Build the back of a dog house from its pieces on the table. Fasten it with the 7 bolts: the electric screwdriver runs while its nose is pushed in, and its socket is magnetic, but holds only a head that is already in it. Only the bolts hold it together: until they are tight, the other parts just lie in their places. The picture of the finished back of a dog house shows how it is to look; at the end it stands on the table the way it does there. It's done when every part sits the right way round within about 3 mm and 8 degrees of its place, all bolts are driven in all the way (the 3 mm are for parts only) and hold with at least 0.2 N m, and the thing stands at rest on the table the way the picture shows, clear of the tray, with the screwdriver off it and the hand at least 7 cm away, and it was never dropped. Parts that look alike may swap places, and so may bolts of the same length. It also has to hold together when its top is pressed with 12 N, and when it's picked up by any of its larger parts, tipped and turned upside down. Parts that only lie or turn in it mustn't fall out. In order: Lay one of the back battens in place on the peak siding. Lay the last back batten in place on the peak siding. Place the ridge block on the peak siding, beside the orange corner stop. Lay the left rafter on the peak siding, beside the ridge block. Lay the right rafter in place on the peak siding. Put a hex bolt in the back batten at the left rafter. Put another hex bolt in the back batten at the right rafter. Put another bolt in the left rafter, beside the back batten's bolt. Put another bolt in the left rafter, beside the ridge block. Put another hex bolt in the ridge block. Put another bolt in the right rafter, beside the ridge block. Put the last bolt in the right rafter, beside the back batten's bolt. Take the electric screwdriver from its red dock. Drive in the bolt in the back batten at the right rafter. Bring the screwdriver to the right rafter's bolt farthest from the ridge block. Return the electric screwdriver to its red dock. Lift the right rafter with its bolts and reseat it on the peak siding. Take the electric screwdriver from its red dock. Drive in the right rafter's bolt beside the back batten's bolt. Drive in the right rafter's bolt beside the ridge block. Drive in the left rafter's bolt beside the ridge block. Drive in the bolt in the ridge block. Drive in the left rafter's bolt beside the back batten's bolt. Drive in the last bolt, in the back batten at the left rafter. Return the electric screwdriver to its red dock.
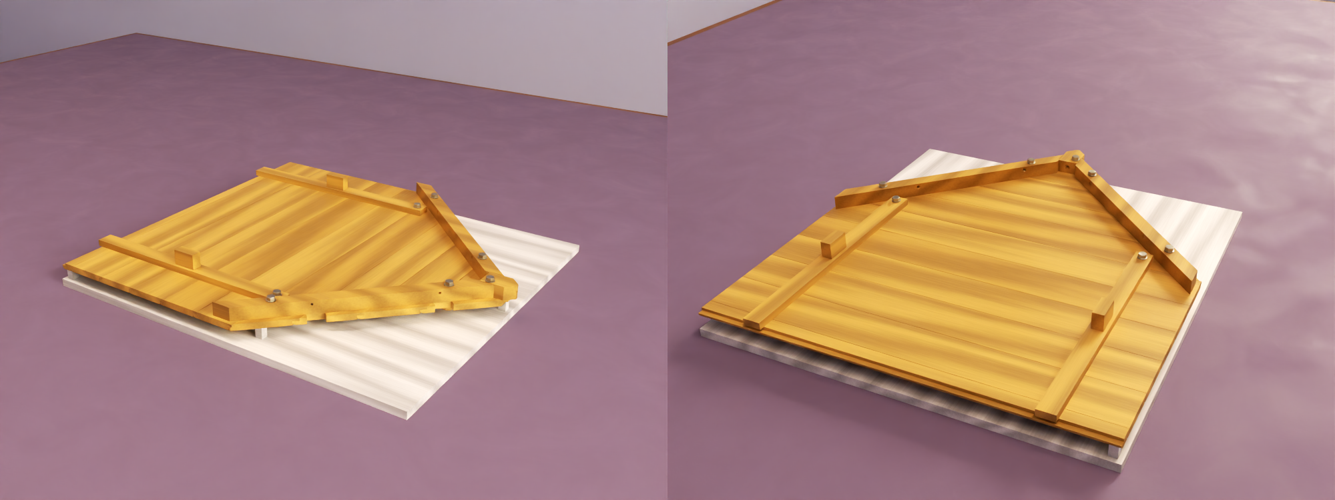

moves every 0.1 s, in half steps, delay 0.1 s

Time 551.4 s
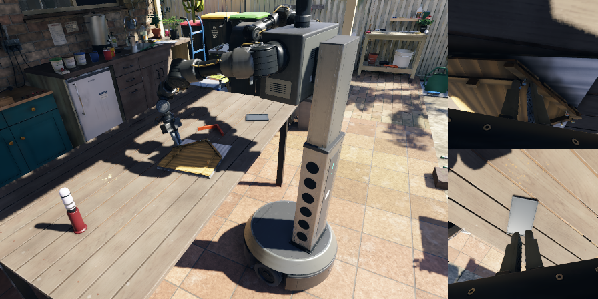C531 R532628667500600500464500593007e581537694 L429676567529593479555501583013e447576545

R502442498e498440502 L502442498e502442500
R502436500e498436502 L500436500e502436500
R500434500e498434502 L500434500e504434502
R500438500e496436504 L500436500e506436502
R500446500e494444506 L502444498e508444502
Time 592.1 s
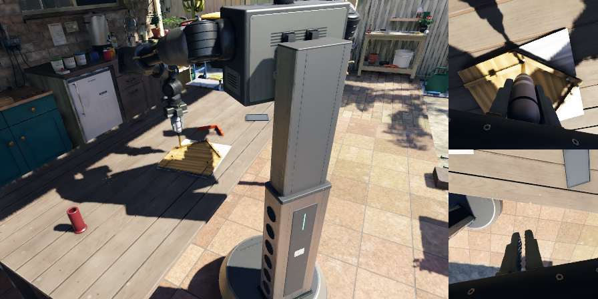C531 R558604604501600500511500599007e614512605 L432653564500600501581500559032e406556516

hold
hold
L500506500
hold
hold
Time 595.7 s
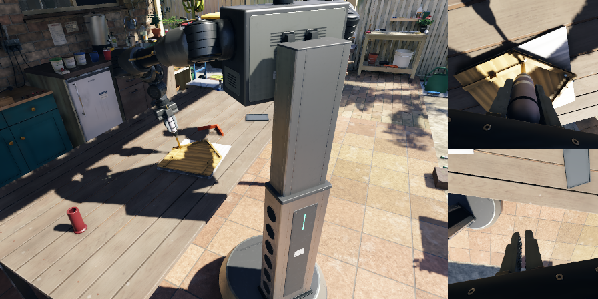C531 R558604604501600500511500599007e614512605 L424653564524597500579480558032e402556510

L472504500502500474500
L478506498502500480500
L486504500500500486500
L492498500500500492500
L498494500500500496500
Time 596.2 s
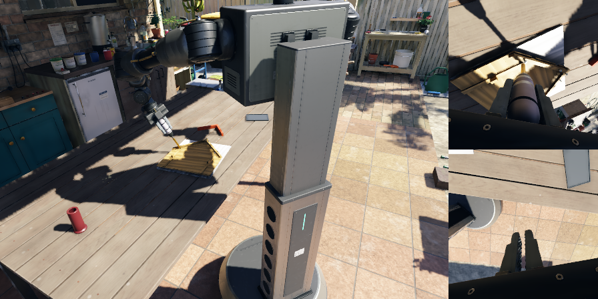C531 R558604604501600500511500599007e614512605 L418655564544590502573463558032e404559512

L500494500500500498500
L500496500
hold
hold
hold
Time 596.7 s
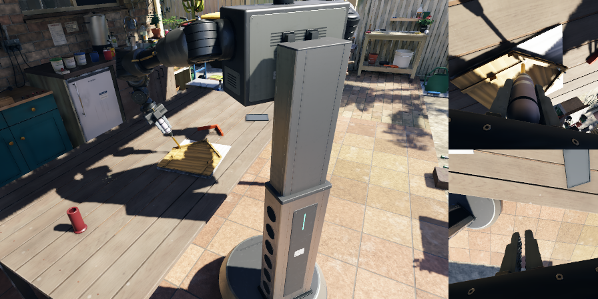C531 R558604604501600500511500599007e614512605 L418654564546589502572462558032e405559512

hold
hold
hold
hold
hold
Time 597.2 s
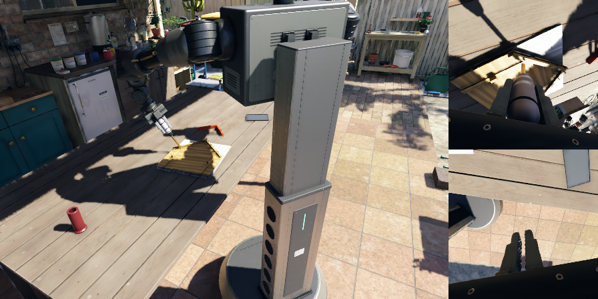C531 R558604604501600500511500599007e614512605 L418654564546589502572462558032e405559512

hold
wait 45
L500486500
L502468500500500504500
L514460502500502516500
L532466504500506534500
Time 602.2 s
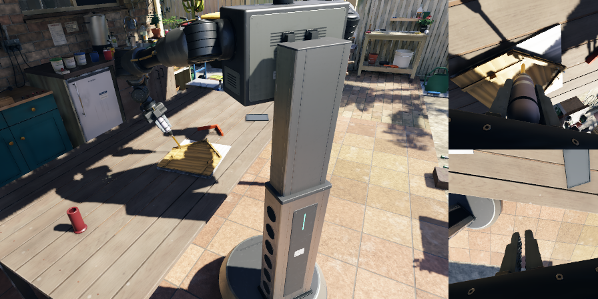C531 R558604604501600500511500599007e614512605 L418651564545590502572463558032e403557511

L544472508500508548500
L546476510500506554500e512470532
L540484508500504544500
L530494508500502530500
L516500502500500516500
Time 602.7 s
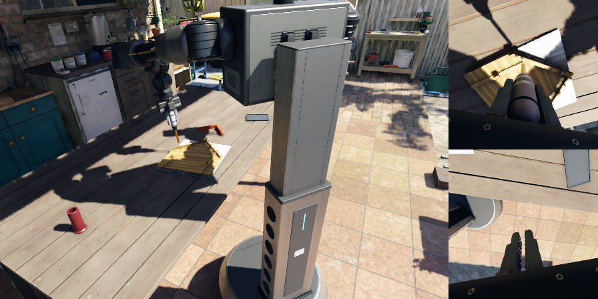C531 R558604604501600500511500599007e614512605 L427645566507600500584494554032e403550514

hold
L498500498
hold
hold
hold
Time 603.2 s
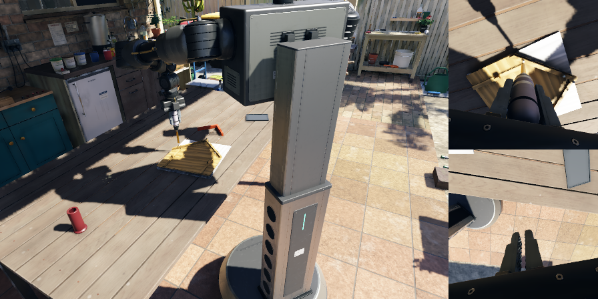C531 R558604604501600500511500599007e614512605 L429645566500600500584500554032e405550517

L502498500
hold
hold
hold
hold
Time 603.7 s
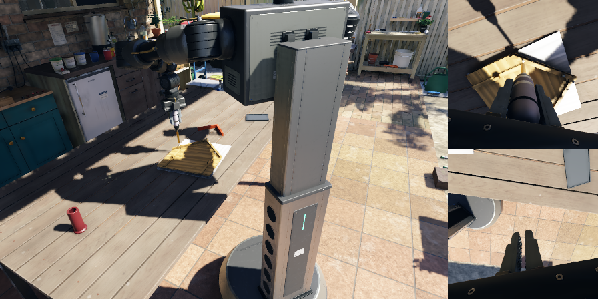C531 R558604604501600500511500599007e614512605 L429645566500600500584500554032e405550517

hold
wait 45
L500498500
L498504504
L496512506
L496516502
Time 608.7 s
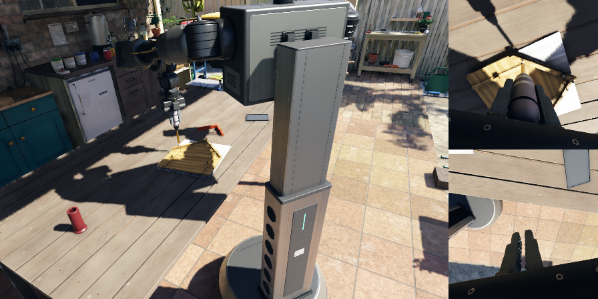C531 R558604604501600500511500599007e614512605 L429646567500600500584499554032e405550517

L498514500
L500510500
L500506500
L500504498
hold
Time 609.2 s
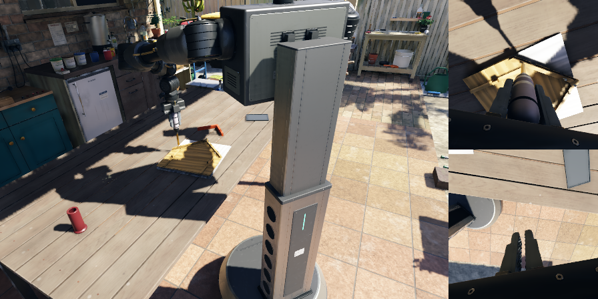C531 R558604604501600500511500599007e614512605 L429649567500600500584500554032e406552518

L498506496
L498510496
L498512496
hold
L500510498
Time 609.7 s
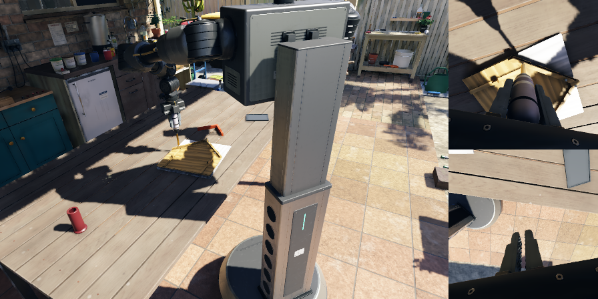C531 R558604604501600500511500599007e614512605 L428650567500600501584499554032e406553517

L500508498
L500508496
hold
hold
hold
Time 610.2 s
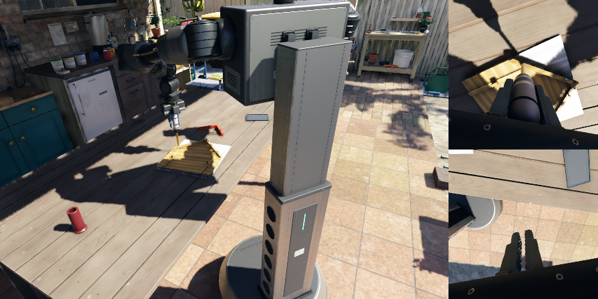C531 R558604604501600500511500599007e614512605 L428650568500600502584499554032e406553517

hold
L500508494
hold
hold
hold
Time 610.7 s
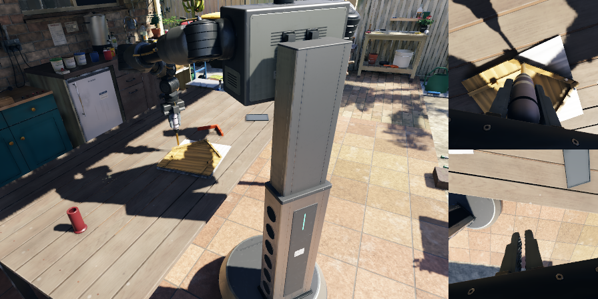C531 R558604604501600500511500599007e614512605 L428650568500600502584499554032e406553517

hold
hold
hold
L500508492
hold
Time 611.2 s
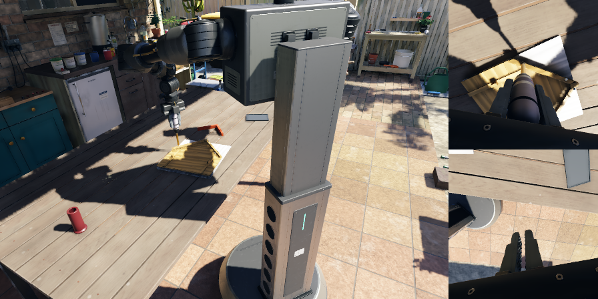C531 R558604604501600500511500599007e614512605 L428650568500600502584499554032e406553517

hold
hold
hold
hold
L500508492
hold
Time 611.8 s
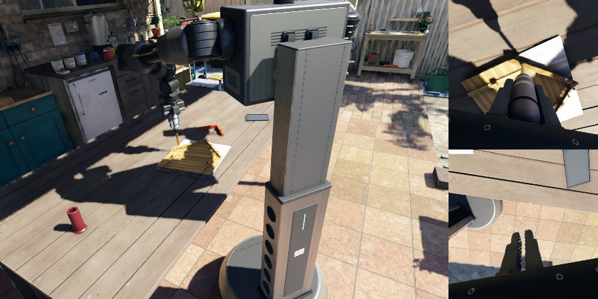C531 R558604604501600500511500599007e614512605 L428650568500600503584499554032e406553517

hold
hold
L500510492
hold
hold
hold
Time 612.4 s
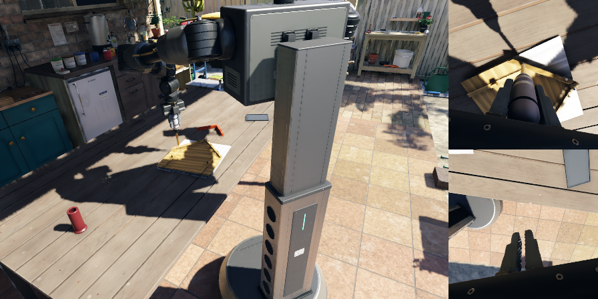C531 R558604604501600500511500599007e614512605 L428651568500600503584499554032e406553517

hold
L500510492
hold
hold
hold
hold
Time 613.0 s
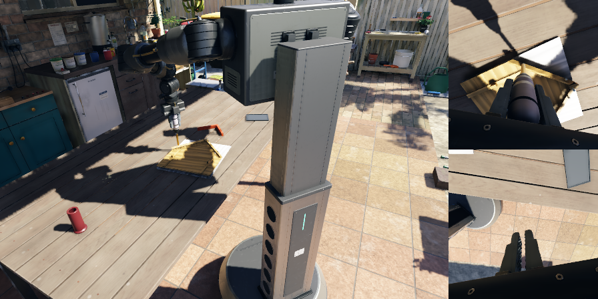C531 R558604604501600500511500599007e614512605 L428651568499600504584498554032e406554517

L502506488
hold
L502508488
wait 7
L502508488
L500510488
hold
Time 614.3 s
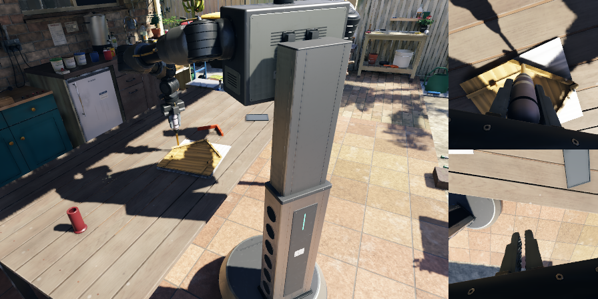C531 R558604604501600500511500599007e614512605 L428651568499600504584498554032e406554516

L502508488
hold
hold
L502510488
hold
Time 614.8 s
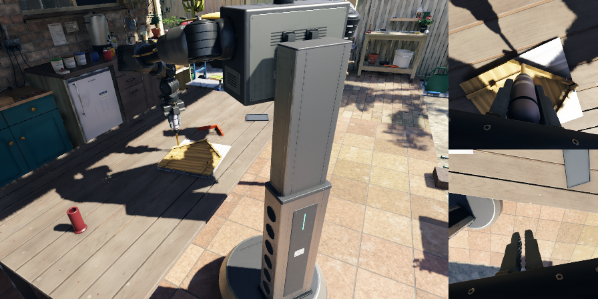C531 R558604604501600500511500599007e614512605 L428651568499600504584498554032e406554516

hold
hold
L504510488
hold
hold
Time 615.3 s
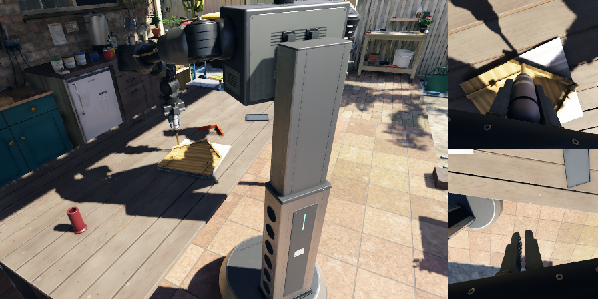C531 R558604604501600500511500599007e614512605 L428651568499600504584498554032e406554517

hold
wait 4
L500510488
hold
hold
L502510488
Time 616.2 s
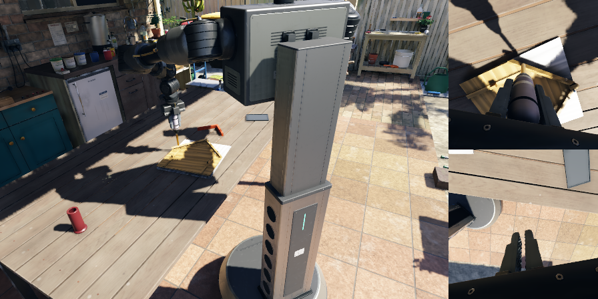C531 R558604604501600500511500599007e614512605 L428651568499600504584498554032e406554517

hold
hold
hold
hold
hold
hold
L502512488
hold
L502510488
hold
hold
hold
hold
L502512488
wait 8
